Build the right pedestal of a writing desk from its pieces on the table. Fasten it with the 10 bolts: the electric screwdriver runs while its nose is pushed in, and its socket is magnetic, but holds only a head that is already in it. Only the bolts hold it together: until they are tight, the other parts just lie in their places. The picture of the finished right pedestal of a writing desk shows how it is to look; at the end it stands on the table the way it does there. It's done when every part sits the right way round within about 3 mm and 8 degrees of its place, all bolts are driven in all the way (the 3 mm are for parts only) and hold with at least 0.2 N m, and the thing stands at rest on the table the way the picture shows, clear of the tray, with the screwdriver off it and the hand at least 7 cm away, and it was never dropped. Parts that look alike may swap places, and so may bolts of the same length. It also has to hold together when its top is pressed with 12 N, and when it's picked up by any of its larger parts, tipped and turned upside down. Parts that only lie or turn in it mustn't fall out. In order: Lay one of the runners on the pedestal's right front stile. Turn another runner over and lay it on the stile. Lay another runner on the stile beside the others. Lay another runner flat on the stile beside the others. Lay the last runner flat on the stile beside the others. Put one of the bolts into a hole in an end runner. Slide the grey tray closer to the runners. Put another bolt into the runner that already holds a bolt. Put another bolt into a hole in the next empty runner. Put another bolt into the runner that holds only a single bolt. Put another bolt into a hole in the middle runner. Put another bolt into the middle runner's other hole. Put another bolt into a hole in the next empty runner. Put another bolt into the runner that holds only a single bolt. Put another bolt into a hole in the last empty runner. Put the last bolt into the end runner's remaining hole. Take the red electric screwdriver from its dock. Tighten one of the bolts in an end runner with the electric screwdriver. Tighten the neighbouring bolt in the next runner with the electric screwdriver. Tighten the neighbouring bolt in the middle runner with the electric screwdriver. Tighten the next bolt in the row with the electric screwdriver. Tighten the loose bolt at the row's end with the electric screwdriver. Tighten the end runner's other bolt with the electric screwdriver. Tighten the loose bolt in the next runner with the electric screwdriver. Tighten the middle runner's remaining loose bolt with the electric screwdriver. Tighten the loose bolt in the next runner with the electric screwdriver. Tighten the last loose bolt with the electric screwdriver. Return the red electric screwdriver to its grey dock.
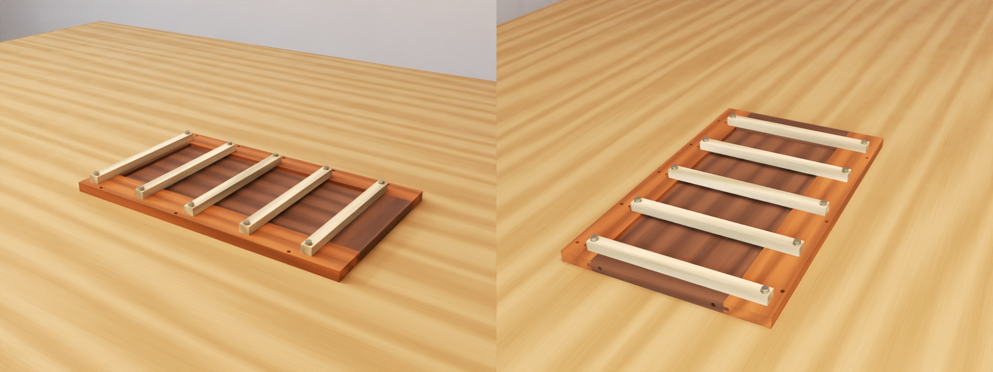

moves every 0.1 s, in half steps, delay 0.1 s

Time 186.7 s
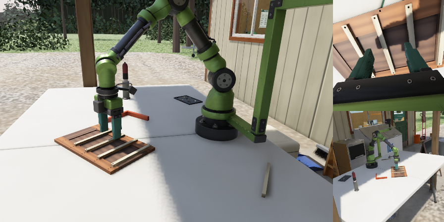C519 R457586430500600501571501430072e509478460

R574500423500514500500
R579498428498516500500
R584498435498516500500
R585498439500516498500
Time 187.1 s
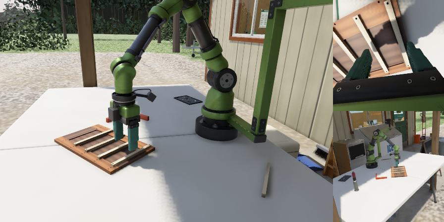C519 R473585414499600501563501422074e515475453

R587498444500516498500
R590498445500518500500
R592498445500518500500
R592500447500516500500
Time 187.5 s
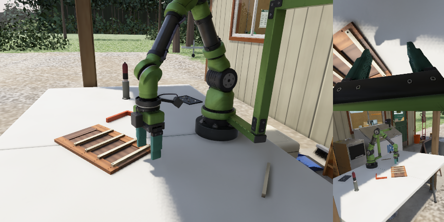C519 R492585401499600501553501415074e523473447

R592500449498518500500
R592500449498518498500
R593498451500518498500
R595498454500518500500
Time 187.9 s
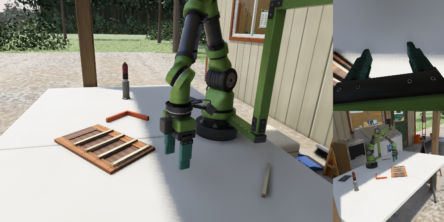C519 R512585390500600501541501409074e529472441

R596498458500518500500
R599500465498518500500
R600500471498518500500
R601498475500518498500
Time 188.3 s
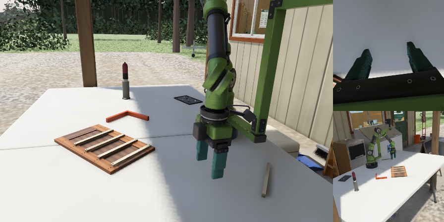C519 R533585381499600501529501404074e536472436

R598498479500518498500e522506480
R591498485500516500500e512508480
R576500488500514500500
R553500492e501508486
